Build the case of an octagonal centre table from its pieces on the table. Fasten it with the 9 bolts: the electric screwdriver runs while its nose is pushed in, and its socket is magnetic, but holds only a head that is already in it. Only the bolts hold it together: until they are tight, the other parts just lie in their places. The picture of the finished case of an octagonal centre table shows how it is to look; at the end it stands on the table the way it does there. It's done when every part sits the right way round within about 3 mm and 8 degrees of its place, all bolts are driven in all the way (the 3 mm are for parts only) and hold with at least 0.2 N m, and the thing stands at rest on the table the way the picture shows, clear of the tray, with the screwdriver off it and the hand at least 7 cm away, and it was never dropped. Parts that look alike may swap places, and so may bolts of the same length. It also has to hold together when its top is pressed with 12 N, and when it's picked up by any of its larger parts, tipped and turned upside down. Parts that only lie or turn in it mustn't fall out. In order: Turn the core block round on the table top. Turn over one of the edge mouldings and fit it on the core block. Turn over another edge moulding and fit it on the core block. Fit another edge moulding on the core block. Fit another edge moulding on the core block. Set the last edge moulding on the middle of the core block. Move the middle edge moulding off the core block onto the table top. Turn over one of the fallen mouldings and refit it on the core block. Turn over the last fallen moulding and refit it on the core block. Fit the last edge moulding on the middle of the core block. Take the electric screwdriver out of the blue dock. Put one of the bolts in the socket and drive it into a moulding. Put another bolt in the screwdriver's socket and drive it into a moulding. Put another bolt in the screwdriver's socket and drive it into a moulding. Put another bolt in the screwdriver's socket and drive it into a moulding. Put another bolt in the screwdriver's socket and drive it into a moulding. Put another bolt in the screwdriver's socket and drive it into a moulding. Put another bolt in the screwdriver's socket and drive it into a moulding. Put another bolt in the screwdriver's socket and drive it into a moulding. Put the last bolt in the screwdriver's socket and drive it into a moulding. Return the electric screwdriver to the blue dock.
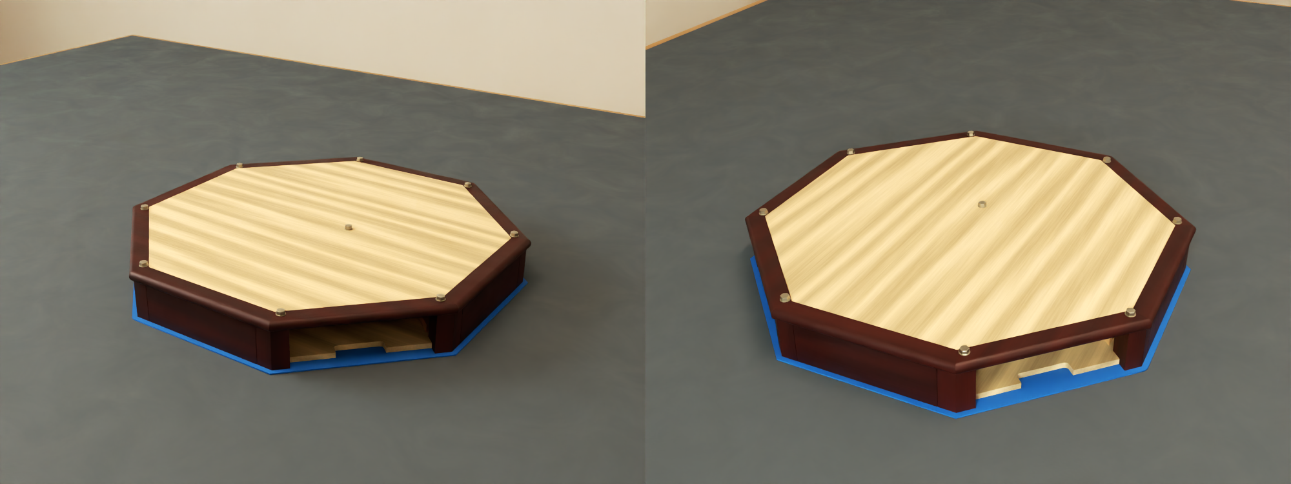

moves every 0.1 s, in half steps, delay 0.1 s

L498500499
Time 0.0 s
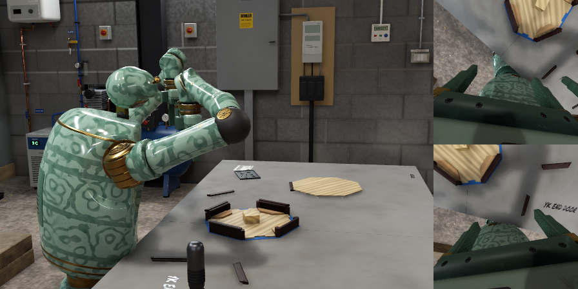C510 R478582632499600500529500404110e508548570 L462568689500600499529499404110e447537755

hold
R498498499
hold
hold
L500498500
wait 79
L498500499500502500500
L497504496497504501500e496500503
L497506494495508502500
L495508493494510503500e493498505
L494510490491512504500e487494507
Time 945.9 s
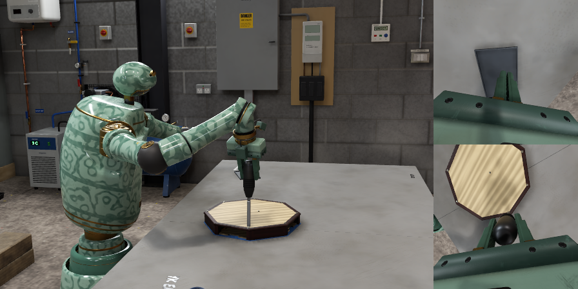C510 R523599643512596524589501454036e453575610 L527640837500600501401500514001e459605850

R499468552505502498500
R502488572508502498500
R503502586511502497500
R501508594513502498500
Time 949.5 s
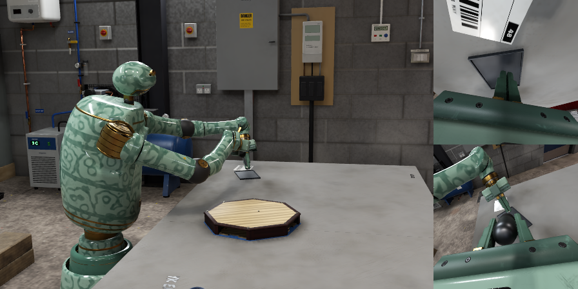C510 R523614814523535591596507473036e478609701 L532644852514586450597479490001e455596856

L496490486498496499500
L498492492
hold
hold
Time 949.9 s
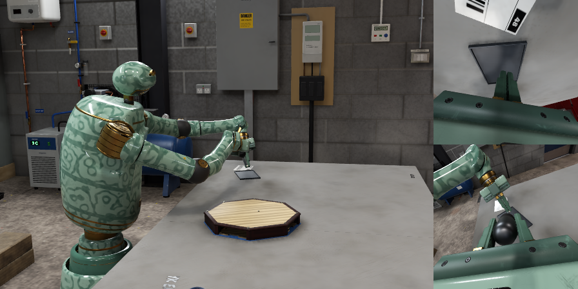C510 R523614815523535591596507473036e478609702 L532643849516585450598479494001e453596858

hold
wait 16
L496496498
L494494494
L491492491
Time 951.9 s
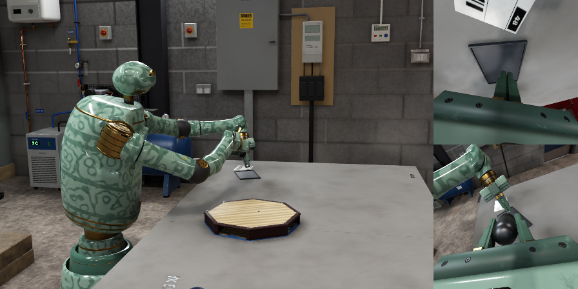C510 R523614815523535591596507473036e478609702 L532642849516585450598479494001e453596858

L491490491
L493490492
L495492493
L495492493
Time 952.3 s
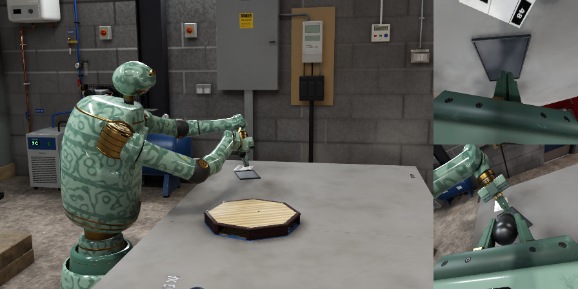C510 R523614815523535591596507473036e478609702 L530641847516585450597479494001e451596860

L496492491
L497490489
L499490490
L499490490
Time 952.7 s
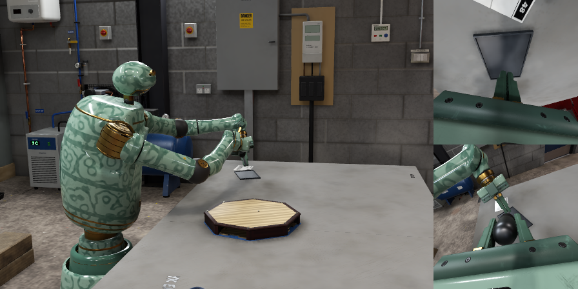C510 R523613814522535591596507474036e478609701 L530640846516586451598479494001e450596860

L498490487
L499490490
hold
L499494493
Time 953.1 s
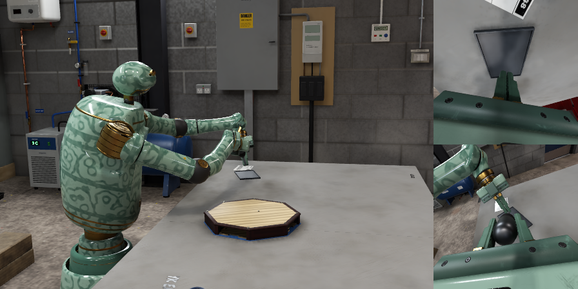C510 R523613814522535591596507474036e478609701 L529639845515586451598479494002e450596861

hold
L499498497
L500498500
L502500501
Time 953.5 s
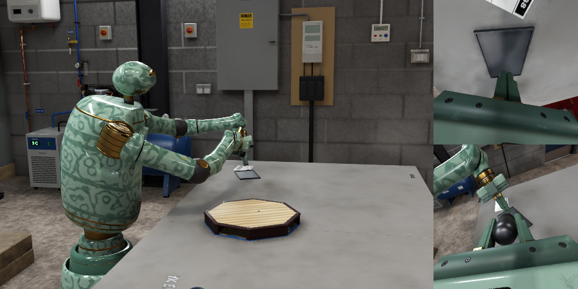C510 R523613814522535591596507474036e478609701 L529640846516585450598479494001e450596860

hold
L500498500
hold
hold
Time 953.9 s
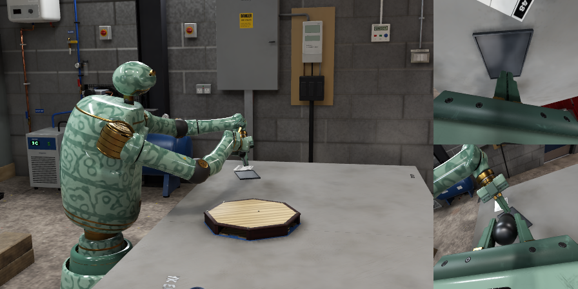C510 R523614814523535591596507473036e478610701 L530640846515585450598479494001e450596860

hold
hold
hold
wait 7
L499498497500500500514
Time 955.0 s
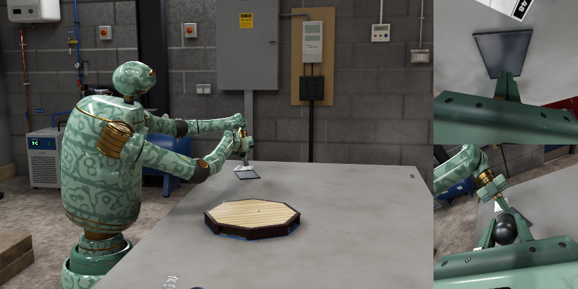C510 R523614814523535591596507473036e478610701 L530640846515585450598479494001e450596860

hold
hold
hold
L496496503
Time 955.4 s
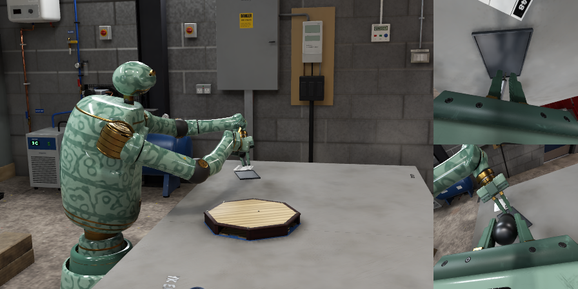C510 R523614815523535591596507473036e478609702 L530640846515585450598479494015e450596860

L496492507
R498492495 L494486511500502500500
R498484487 L489478512503506499500
R496472473 L480470507505518498525
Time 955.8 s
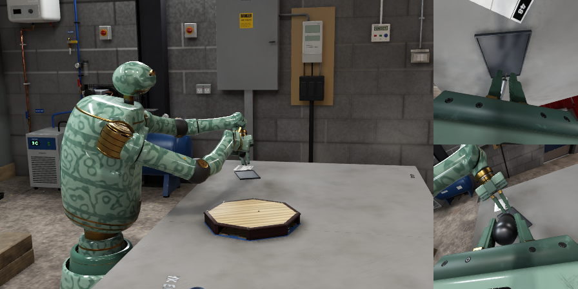C510 R523613813523535591596507473036e479609700 L529637848515585450597479492015e450595861

R492460459 L468462496509534500500
R491450445 L458458482516552500500
R490442435500500500500 L449460468522566498500
R490442426497500501500 L442460460524576497500
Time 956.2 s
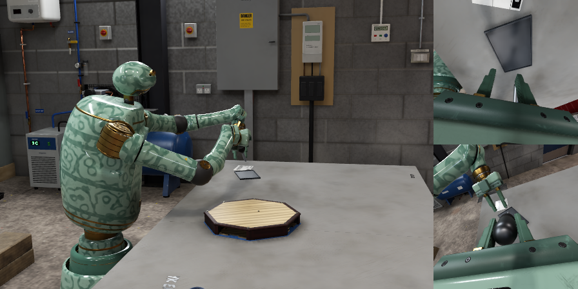C510 R522603802523536590596507473036e482608690 L520629844499591458587480456040e450590862

R488454418491500500500 L439458458525582495500
R487470411485500499500 L440458456524584490500
R484482407480502498500 L441458457521584486500
R483492405478502499500 L444458456519584485500e485470515
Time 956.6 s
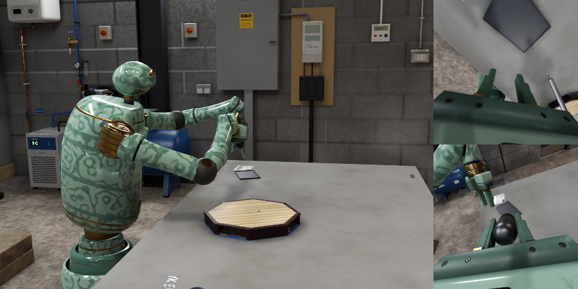C510 R519596783524546586596503471036e486602674 L508620835488597481543488411040e447586864

R484496400475502500500 L445458454516582484500e482462516
R485496398475502500500 L449460456512576482500
R481494396475504500500 L454462459510568482500e484476509
R480496398474504502500 L464472467507554488500
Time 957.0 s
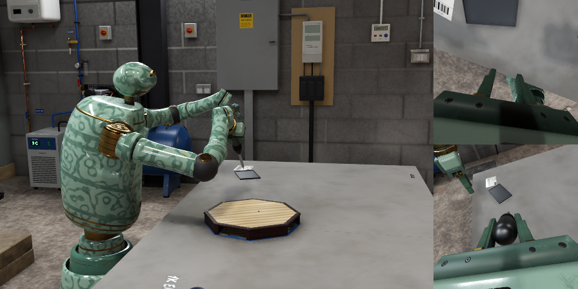C510 R515596758526563573595497469036e486594657 L496611825497600498482498402040e443579867

R484494400475504505500 L477482479504536493500
R485494401475506505500 L486490488502520496500
R485492401476506503500
R484492400478506504500
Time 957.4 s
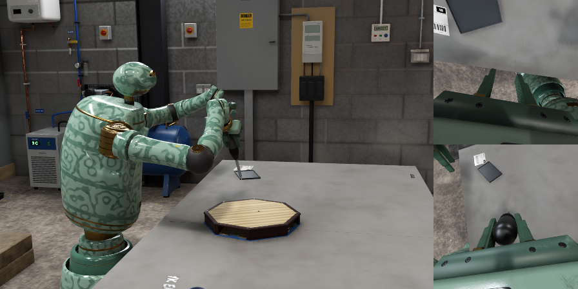C510 R512595737527576559594494466036e482584642 L494609823500600500469500405040e443578868

R484496400478506506500
R485496398480506507500
R483494397480508507500
R481494396482508508500
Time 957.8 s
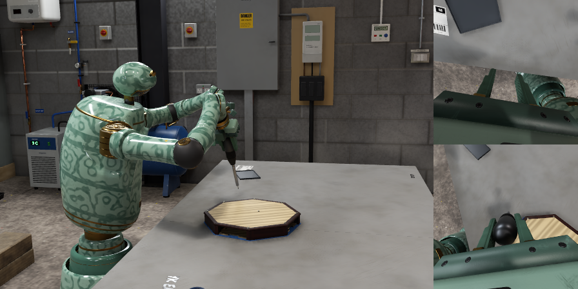C510 R508594714525585546592493462036e474577628 L494610823500600500469500405040e443578868

R482492399483506507500
R485492398485506508500
R486492397485508510500
R486490397486508508500
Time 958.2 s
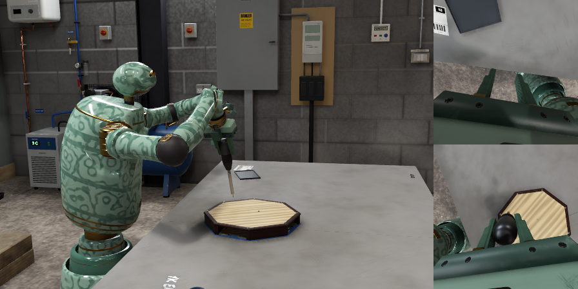C510 R505593692522591535591494458036e462572617 L494610823499600500469500405040e443578868

R484492400488506509500
R483494402490504510500
R482492404493504510500
R483492406493504508500
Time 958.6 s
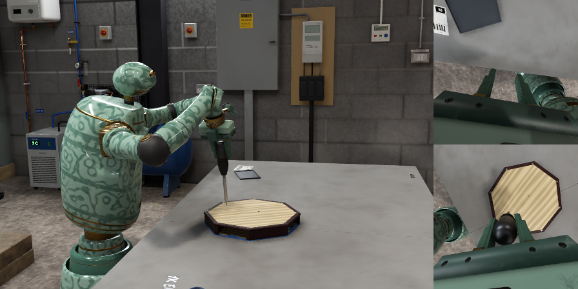C510 R501592671516595528590498455036e450571608 L494610823499600500469500405040e443578868

R482496411493504508500
R485502426493502508500
R489510444497502505500
R494516465498502504500
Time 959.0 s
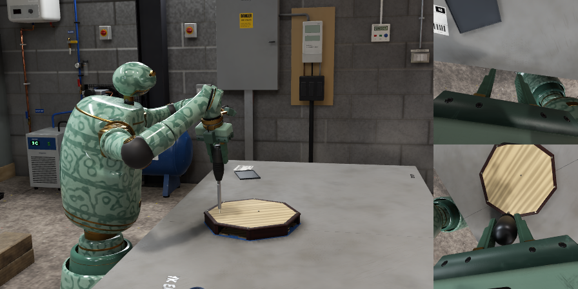C510 R499593658513596525589500454036e441572604 L494610823499600500469500405040e443578868

R495514484
R498508495
R498502499
hold
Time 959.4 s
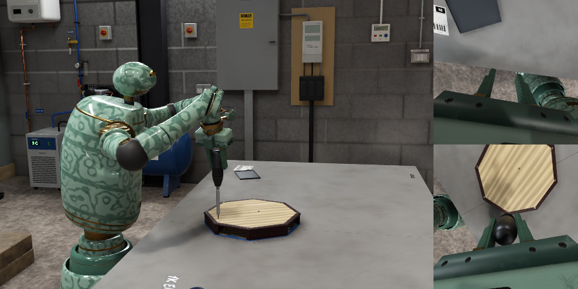C510 R499596656512596524589501454036e439573603 L494610823499600500469500405040e443578868

hold
hold
hold
hold
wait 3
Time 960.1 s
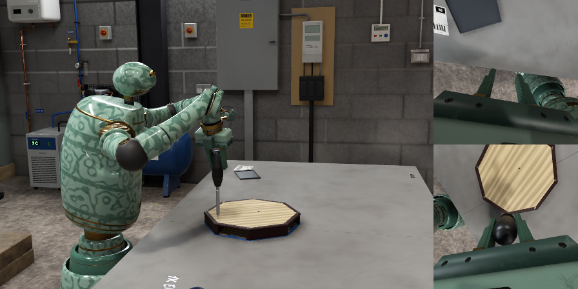C510 R499596656512596524589501454036e439573603 L494610823500600500469500405040e443578868

R498498499
R499502497
R498506495
R497508496
R498506499
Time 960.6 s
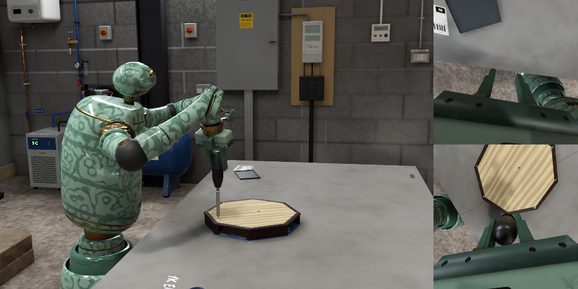C510 R499598655512596525589501454036e438573603 L494610823499600500469500405040e443578868

hold
R498498499
hold
hold
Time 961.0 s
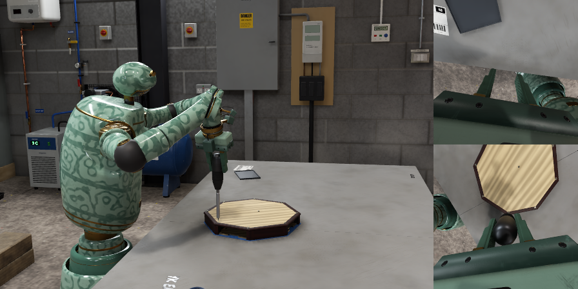C510 R499598655512596524589501454036e438573603 L494610823500600500469500405040e443578868

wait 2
R498498499
R498500499
R498502499
hold
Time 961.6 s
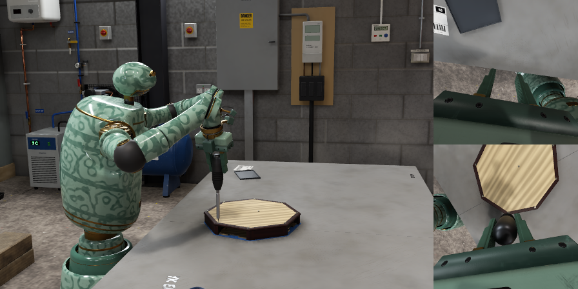C510 R499599655512596525589501454036e437573603 L494610823499600500469500405040e443578868

R498500499
R498502499
R498504499
R498498499
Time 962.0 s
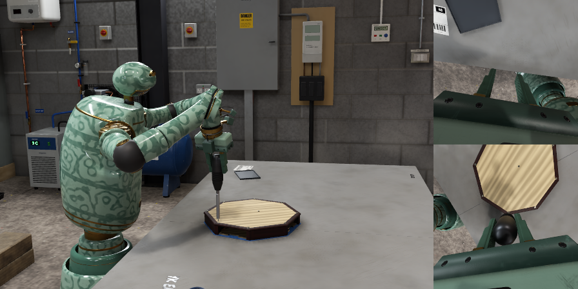C510 R499599655512596525589501454036e437574602 L494610823500600500469500405040e443578868

hold
hold
hold
hold
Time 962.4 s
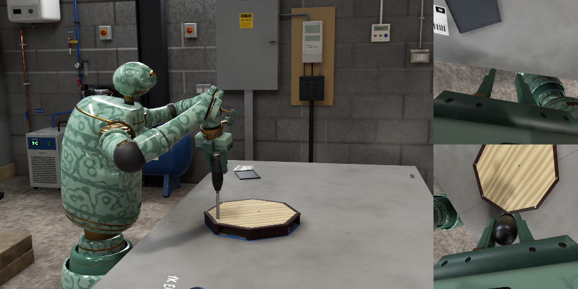C510 R499599655512596525589501454036e437574603 L494610823500600500469500405040e443578868

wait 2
R499496502
R497492501498500499500
R497490501
hold
R500496500
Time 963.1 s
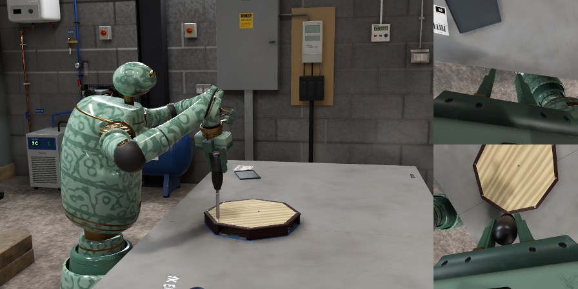C510 R498598655512596524589500454036e438573603 L494610823500600500469500405040e443578868

hold
hold
hold
hold
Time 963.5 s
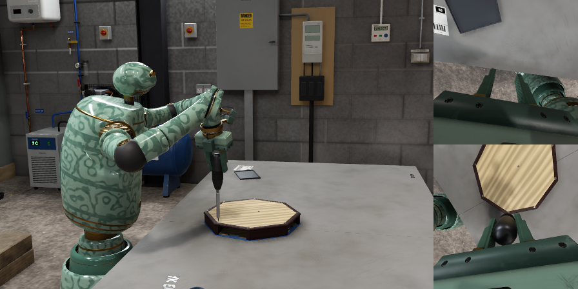C510 R499598655512596524589500454036e438573603 L494610823499600500469500405040e443578868

hold
R498498499
R498500499
R498500499
R498500499
R497500501
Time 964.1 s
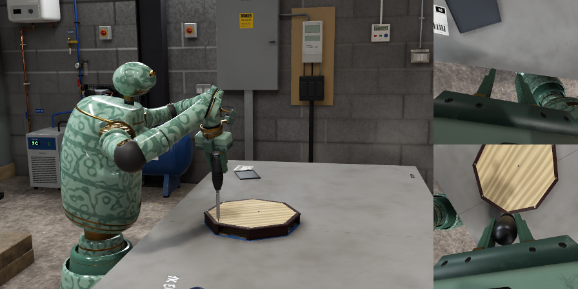C510 R499599655512596524589500454036e437573603 L494610823499600500469500405040e443578868

R497502501
hold
R498498499
R500498500
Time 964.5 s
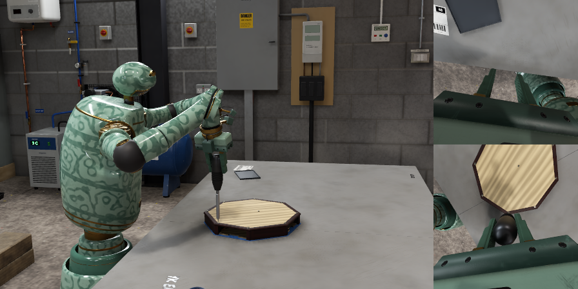C510 R498599655512596524589500454036e437574603 L494610823500600500469500405040e443578868

hold
hold
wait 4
R499494502
R499488502
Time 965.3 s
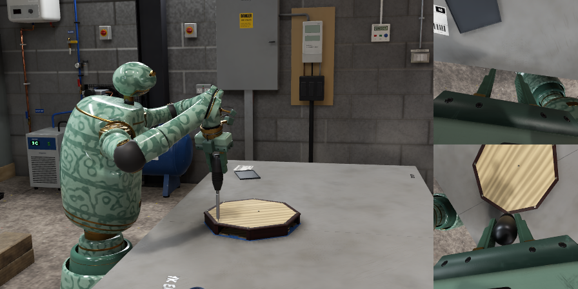C510 R499599655512596524589500454036e438573603 L494610823500600500469500405040e443578868

R501484503
R500484504
R500488504
hold
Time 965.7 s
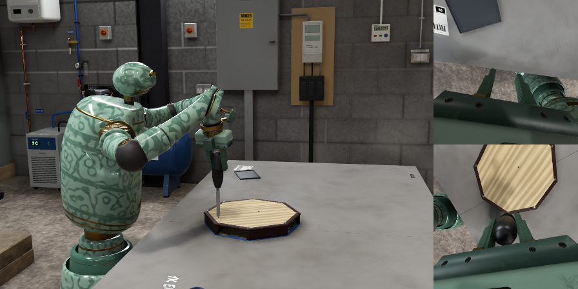C510 R499596656512596524589500454036e439573603 L494610823500600500469500405040e443578868

hold
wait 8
R498498499
R496502498
R496504498
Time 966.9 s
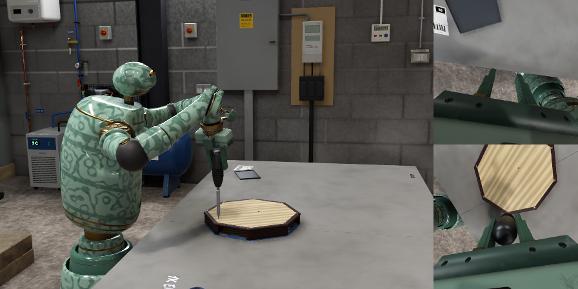C510 R499596656512596524589500454036e439573603 L494610823499600500469500405040e443578868

R496504498
R496504498
R498502499
hold
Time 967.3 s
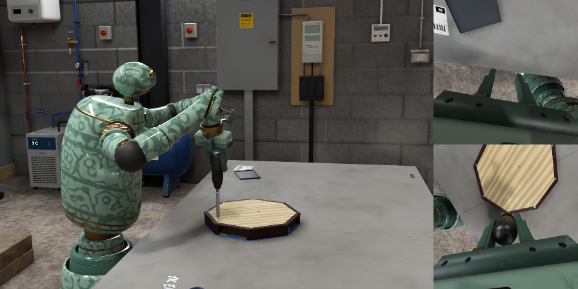C510 R499598655512596524589500454036e438573603 L494610823499600500469500405040e443578868

hold
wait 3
R498498499
R498500499
R497500501
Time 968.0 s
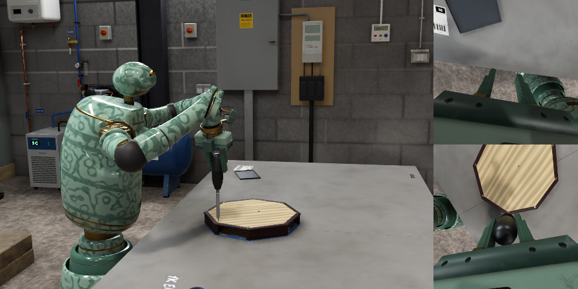C510 R499598655512596524589500454036e438573603 L494610823499600500469500405040e443578868

R497500501
R497500501
R497500501
R498502499
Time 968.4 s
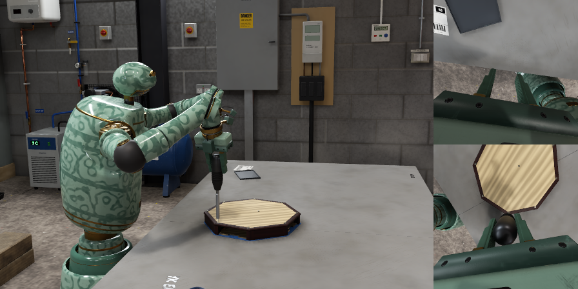C510 R498599655512596524589500454036e437574603 L494610823499600500469500405040e443578868

R498502499
R498502499
hold
R500502500
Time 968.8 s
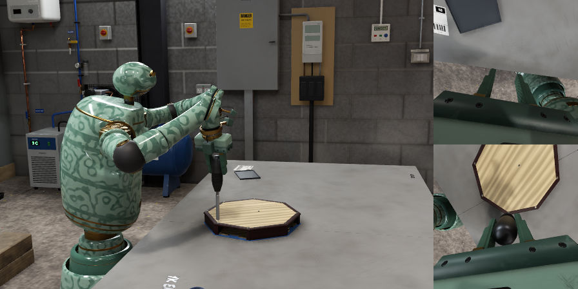C510 R498600655512596524589500454036e437574602 L494610823499600500469500405040e443578868

R500504500
R497504501
R497502501
hold
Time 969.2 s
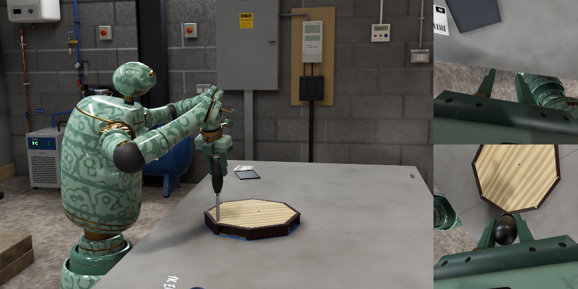C510 R498601655512596524589500454036e437574602 L494609823500600500469500405040e443578868

hold
hold
R498498499
hold
hold
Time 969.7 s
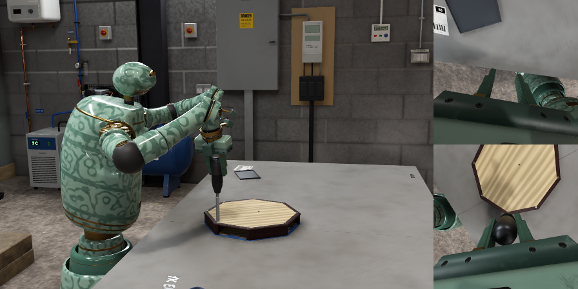C510 R498601655512596524589500454036e437574602 L494609823500600500469500405040e443578868

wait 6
R500500500
R500504500
R499506502
hold
R498506499
hold
